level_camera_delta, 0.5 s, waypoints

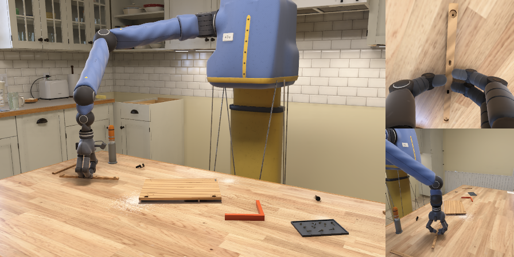R -465 501 1486, 0 100 0, -13 0 -99, 8, tips 0 -17 159, 15 13 160, -15 13 160. Base. Camera 523, 0 19 98, 100 0 0

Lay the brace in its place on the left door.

R684464439501457500492t500505497i500496498m500497499
